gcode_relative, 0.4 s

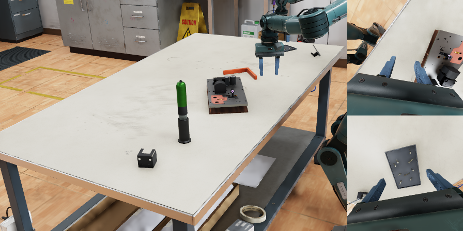R 568 -383 72, 0 0 -100, 85 -53 0, 110. L 368 328 132, 0 0 -100, 87 49 0, 50. Base. Camera -253 2003 776, 50 -76 -42, -85 -52 -7

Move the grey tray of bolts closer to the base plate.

M100 (base) 0.1 -7.8 0.1
